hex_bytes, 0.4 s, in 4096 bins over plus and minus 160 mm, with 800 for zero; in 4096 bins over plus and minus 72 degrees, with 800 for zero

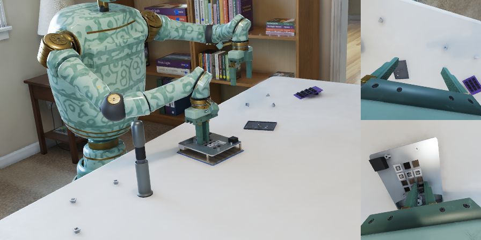R 25 665 1640, 0 100 1, -74 0 -68, 16. L 200 561 1996, 0 100 0, 61 0 79, 110. Base. Camera 1476, -3 34 94, 100 8 0

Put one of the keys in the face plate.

7F8806835800800800E31800800800800800800000800800800
